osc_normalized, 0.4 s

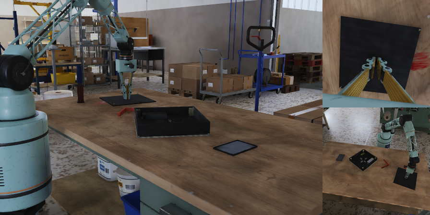R 888 -250 30, -1 0 -100, -59 81 0, 7. Base. Camera -1141 -808 419, 96 15 -22, 16 -99 0

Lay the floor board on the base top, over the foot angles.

[-0.002, 0.001, 0.162, 0.000, 0.000, 0.000, 1.00, 0.000, 0.000, 0.000]
